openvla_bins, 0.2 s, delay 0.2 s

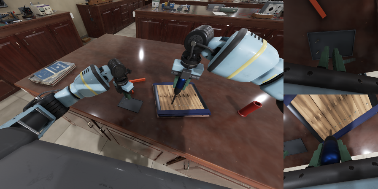R 184 -41 463, 0 66 76, 93 28 -24, 35. L -86 14 592, 15 66 74, 80 37 -48, 11. Base. Head 12 50. Camera 522, 0 -65 -76

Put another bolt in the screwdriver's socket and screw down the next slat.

128 128 128 128 128 128 58 122 136 135 130 134 145 26 128 128 128 128 128
